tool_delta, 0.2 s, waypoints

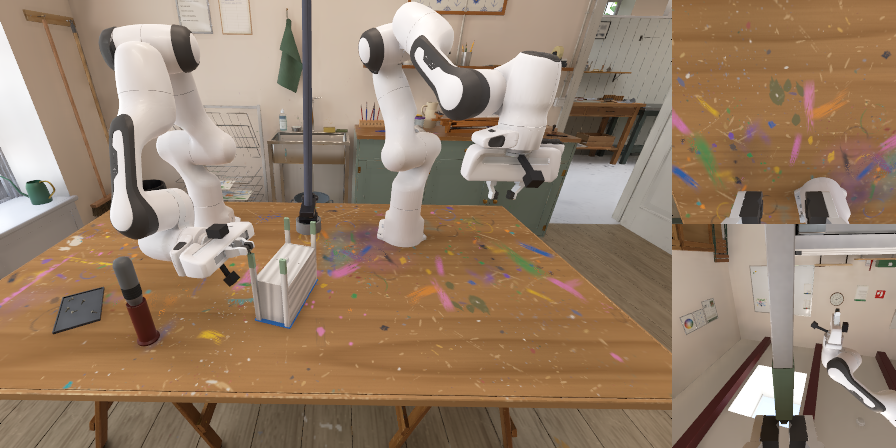R -201 377 613, 95 -13 -29, 29 -2 96, 6. L 387 261 675, 0 100 -1, -100 0 1, 27. Camera 591, 1 45 89, 100 -1 0

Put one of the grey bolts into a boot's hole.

R502500500500500500494 L500500500
